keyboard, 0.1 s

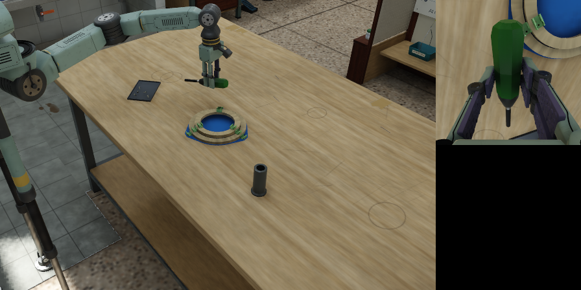R -18 819 1421, 4 100 -4, -60 -1 -80, 35. Base. Camera 927, 0 62 78, 100 0 0

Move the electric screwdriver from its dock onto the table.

> a3 f11 w21 i2 e2 j2 x15
